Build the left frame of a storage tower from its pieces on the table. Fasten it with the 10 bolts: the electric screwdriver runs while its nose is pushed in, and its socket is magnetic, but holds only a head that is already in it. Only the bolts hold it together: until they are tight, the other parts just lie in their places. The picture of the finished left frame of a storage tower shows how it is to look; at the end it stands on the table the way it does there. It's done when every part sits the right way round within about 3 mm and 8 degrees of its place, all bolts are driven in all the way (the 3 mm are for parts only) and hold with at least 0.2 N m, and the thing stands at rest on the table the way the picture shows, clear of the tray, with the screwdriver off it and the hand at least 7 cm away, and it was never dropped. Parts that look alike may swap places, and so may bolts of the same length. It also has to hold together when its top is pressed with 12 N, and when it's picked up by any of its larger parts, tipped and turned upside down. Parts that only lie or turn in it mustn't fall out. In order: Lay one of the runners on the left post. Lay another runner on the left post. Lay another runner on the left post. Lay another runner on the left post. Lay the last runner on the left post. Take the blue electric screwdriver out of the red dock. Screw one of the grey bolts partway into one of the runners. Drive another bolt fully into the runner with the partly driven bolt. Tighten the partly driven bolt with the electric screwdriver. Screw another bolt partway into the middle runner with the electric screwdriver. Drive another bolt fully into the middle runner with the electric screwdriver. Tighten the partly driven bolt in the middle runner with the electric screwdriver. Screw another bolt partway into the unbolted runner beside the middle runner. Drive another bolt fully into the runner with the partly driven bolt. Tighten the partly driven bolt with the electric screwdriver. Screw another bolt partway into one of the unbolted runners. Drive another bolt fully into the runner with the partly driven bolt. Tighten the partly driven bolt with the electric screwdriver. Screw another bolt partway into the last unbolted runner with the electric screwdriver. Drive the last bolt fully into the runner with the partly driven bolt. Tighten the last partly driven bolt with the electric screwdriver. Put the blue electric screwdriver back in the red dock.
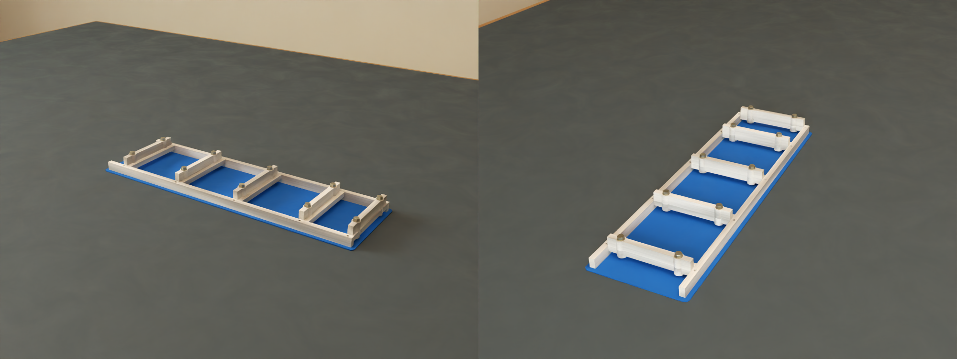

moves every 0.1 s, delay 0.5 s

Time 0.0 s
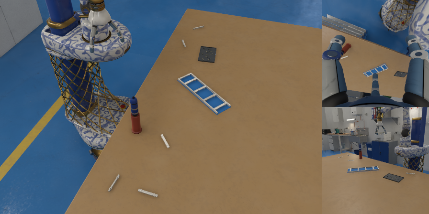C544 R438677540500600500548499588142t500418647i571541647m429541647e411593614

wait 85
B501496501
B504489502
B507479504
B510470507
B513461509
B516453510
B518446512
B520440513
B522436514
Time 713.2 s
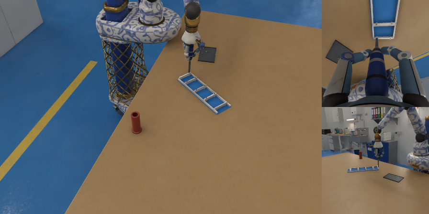C544 R540726579502600504400502498020t500483646i522510646m490508645e523612638

Rt501526484
Rt501526484
Rt501526484
Rt501526484
Rt501526485
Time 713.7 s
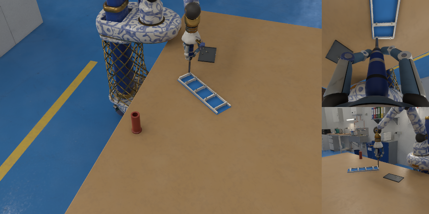C544 R540726579502600504400502498020t500483646i522510646m490508645e523612638

Rt501526485
Rt501526484
Rt501526484
Rt501526484
Rt501526484
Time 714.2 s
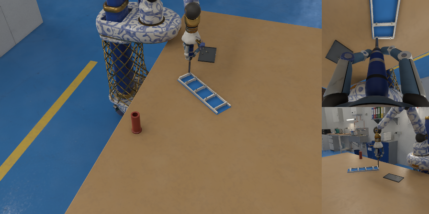C544 R540726579502600504400502498020t500483646i522510646m490508645e523612638

Rt501526484
Rt501526484
Rt501526484
Rt501526484
Rt501526484
Rt501526485
Rt501526485
Rt501526484
Rt501526484
Rt501526484
Rt501526484
Rt501526484
Rt501526485
R502501501499500502500t501526485
R506501504497500506500t501526485
R511502506495500511500t501526484
R516503509492500515500t501526485
R519504510491500518500t501526485
R519504511490500519500t501526485
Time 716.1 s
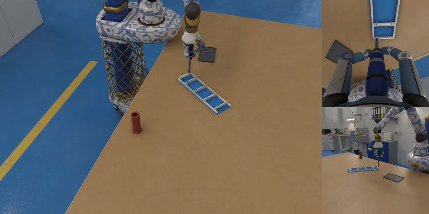C544 R540726579501600504400501498020t500483646i522510646m490508645e523612638

R519505510491500519500t501526485
R519505510491500518500t501526485
R515504509492500515500t501526485
R508501505495500508500t501526484
R502500501t501526485
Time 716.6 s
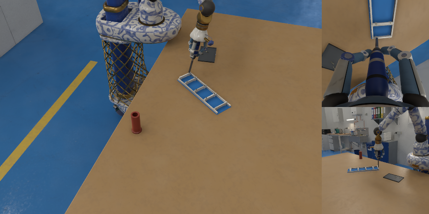C544 R546727582478597493402478499020t500483646i522510646m490508645e533615646

Rt501526485
Rt501526485
Rt501526485e503505505
Rt501526485
Rt501526485
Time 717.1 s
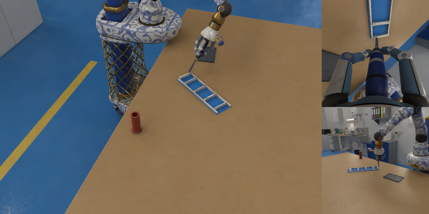C544 R552729586456588482410456503020t500483646i522510646m490508645e549625656

Rt501526485
Rt501526485
Rt501526485
Rt501526484m533484472
Rt501526484
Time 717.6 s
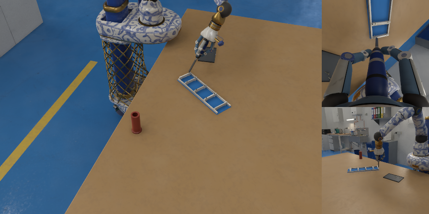C544 R552729586456588482410456503020t500483646i522510646m490508645e550627657

Rt501526485
R500498500t501526485
R500495500t501526485
R500491500t501526484e501492500
R500492500t501526484
Rt502526484
R500500501t502526485
Rt502526485
Rt502526484
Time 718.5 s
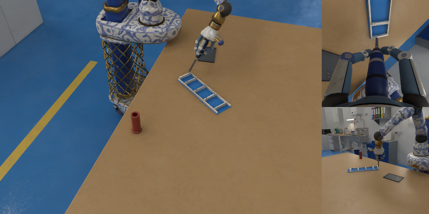C544 R552728586456588482410456503020t500483646i522510646m490508645e550626657

Rt502526484
Rt502526484
Rt502526484
Rt502526484
Rt502526484
Rt502526484
Rt502526484
Rt502526484
Rt502526484
Rt502526484
Rt502526484
R500495500t502526484
R500488500t502526484e500488499
R500481500t502526484e501481498
R500480500t502526484e502479498
R500485500t502526484
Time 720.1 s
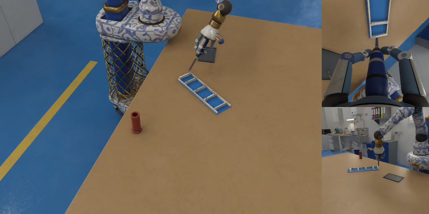C544 R552726586456588482410456503020t500483646i522510646m490508645e550624657

Rt502526484
Rt502526484
Rt502526484
Rt502526484
Rt502526484
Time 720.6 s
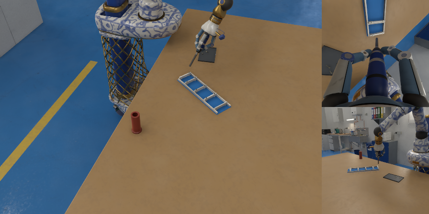C544 R552719586456588482410456503020t500483646i522510646m490508645e550618657

Rt502526484
Rt502526484
Rt502526484
Rt502526484m532485472
Rt502526484
R502499503t502526484i460481470
R504500509t502526484
R507500518502499499500t502526484
R509501526504497497500t502526484
R511500534506495495500t502526484
R511498539508493492500t502526484
R511497541510491490500t502526484
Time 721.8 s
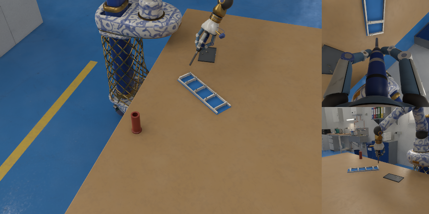C544 R553718586456588482410456503020t500483646i522510646m490508645e550617657

R510497540511490489500t502526484
R509498540511489488500t502526484
R508499540510489487500t502526484i460480470
R508501539509489487500t502526484
R508502538509490488500t502526484
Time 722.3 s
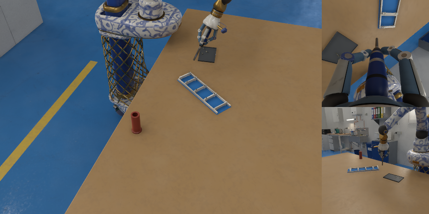C544 R558719601464592486407463494020t500483646i522510646m490508645e545611663

R508506532507492490500t502526484
R507510525505494492500t502526484
R505513518504496495500t502526484
R503515512t502526484
R502513506t502526484
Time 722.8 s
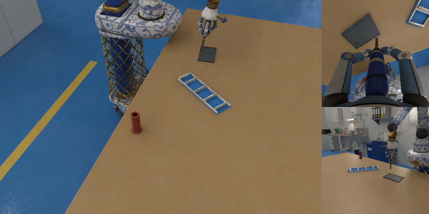C544 R564719622487599497405486471020t500483646i522510646m490508645e530601665

R501510503t502526485
R500505502t502526485
Rt502526484
Rt502526484
Rt502526485
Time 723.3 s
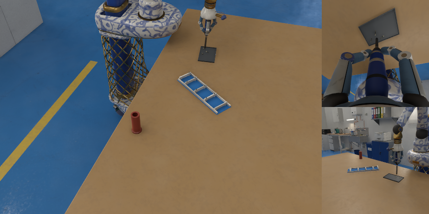C544 R568725634498600504408500461020t500483646i522510646m490508645e528600665

Rt502526485
Rt502526485
Rt502526485
Rt502526484
Rt502526484
Rt502526485
Rt502526485
Rt502526484
Rt502526484
Rt502526484
Rt502526484
Rt502526484
Rt502526484
Rt502526484
Rt502526484m533485473
Rt502526484
Rt502526484
Rt502526484
Rt502526484
Rt502526484
Rt502526484
Rt502526484
Rt502526484
Rt502526484
Rt502526484
Rt502526484
Rt502526484
R501499499t502526484m533486473
R503500498t502526484
R505500496t502526484
R505501496t502526484
R504501497t502526484
R501502499t502526484
